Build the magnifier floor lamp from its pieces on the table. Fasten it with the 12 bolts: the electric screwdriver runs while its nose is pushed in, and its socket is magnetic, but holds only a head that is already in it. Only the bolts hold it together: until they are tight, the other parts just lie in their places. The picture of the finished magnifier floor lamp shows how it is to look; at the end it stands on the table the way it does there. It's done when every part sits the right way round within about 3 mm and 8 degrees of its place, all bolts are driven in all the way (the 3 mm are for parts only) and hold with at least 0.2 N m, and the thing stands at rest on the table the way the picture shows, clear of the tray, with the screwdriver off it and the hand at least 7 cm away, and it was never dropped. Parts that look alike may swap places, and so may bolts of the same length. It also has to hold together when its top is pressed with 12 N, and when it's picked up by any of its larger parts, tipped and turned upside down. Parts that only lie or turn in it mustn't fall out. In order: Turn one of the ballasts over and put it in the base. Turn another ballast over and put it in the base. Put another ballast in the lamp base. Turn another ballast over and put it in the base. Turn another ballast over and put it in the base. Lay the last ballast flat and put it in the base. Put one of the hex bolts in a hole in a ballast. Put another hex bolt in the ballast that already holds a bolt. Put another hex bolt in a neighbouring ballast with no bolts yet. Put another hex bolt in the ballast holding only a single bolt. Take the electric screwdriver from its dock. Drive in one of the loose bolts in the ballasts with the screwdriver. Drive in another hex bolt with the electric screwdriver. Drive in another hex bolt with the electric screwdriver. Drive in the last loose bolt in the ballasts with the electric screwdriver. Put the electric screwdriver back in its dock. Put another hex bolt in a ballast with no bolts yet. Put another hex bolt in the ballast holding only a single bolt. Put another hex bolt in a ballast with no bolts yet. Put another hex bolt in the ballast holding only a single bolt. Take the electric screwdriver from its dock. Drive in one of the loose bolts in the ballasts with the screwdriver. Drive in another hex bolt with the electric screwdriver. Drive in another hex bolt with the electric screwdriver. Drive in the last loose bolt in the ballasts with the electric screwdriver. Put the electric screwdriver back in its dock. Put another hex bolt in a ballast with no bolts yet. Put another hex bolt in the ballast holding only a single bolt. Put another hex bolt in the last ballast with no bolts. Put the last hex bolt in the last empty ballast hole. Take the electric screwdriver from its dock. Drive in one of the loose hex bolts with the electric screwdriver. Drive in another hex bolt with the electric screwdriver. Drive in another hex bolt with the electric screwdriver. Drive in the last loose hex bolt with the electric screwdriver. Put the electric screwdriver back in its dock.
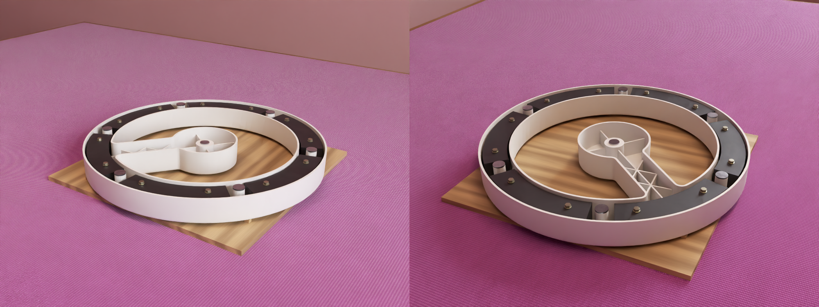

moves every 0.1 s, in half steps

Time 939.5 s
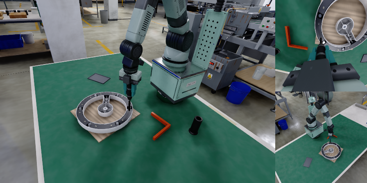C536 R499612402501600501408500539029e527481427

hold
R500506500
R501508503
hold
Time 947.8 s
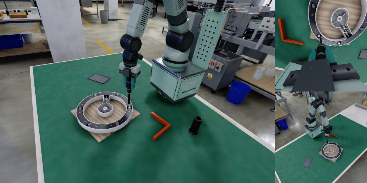C536 R498609415501600501408500539029e527477435

R495498537
R498498516
R501498504
hold
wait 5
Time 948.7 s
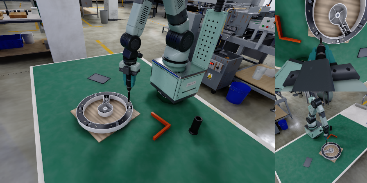C536 R498609419501600501408500539029e527477438

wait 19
R500502500
R500506500
R500508500
R500510500
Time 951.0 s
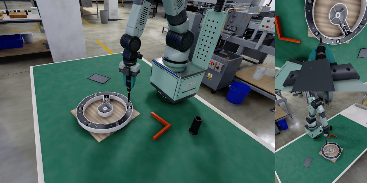C536 R498610419501600501408500539029e526478437

R500508500
R499506497
R501506498
R500506500
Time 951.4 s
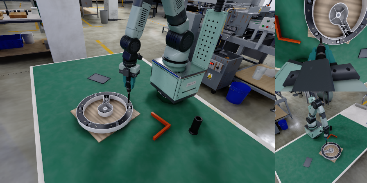C536 R498611418501600501408500539029e525478436

R500506500
hold
R501506498
R500506500
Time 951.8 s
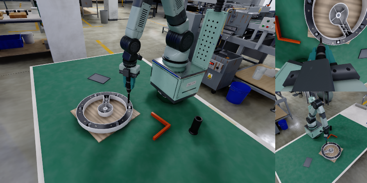C536 R498612418500600501408500539029e525479436

hold
hold
hold
hold
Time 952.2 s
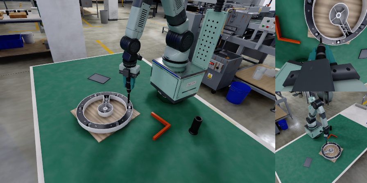C536 R498612418501600501408500539029e524479436

hold
R502506501
hold
hold
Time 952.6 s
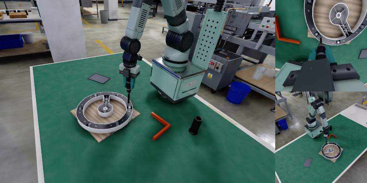C536 R498612418500600501408500539029e524479436

hold
R500506500
hold
hold
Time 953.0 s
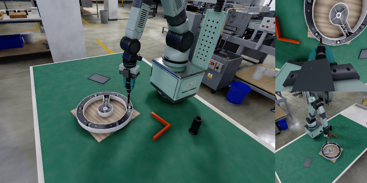C536 R498612418501600501408500539029e524479436

hold
hold
hold
hold
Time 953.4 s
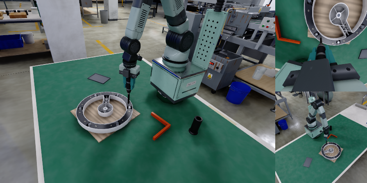C536 R498613418501600501408500539029e524479436

hold
hold
R502504501
hold
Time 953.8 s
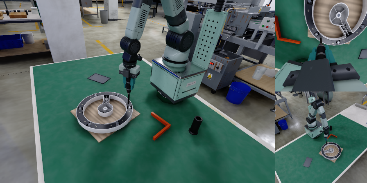C536 R498613418500600501408500539029e524479436

hold
hold
hold
hold
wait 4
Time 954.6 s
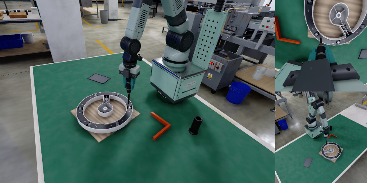C536 R498613418500600501408500539029e524479436

R500506500
hold
R500506500
R502506501
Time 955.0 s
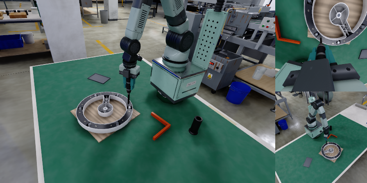C536 R498613418501600501408500539029e524479436

hold
R502506501
hold
hold
